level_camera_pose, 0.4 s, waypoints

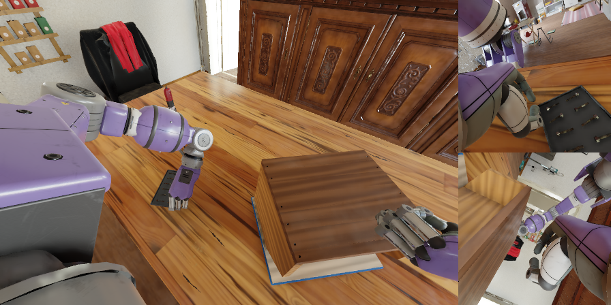R 269 277 145, -12 23 97, -99 0 -12, 2, tips 18 34 106, 18 59 108, 6 43 74, -10 40 66. L -166 533 292, -22 97 -10, 16 14 98, 2, tips 17 -35 106, 18 -59 108, 7 -44 74, -10 -40 66. Base. Head 41 46. Camera 554, 0 72 70, 100 0 0
R567569286488523597401500488002t500500500i500500500m500500500r500500500 L459633323478597490516514598002t500500500i500500500m500500500r500500500 B500500500 E500500

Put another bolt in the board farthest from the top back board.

L453638325479597487505514599001i500501500r500500499
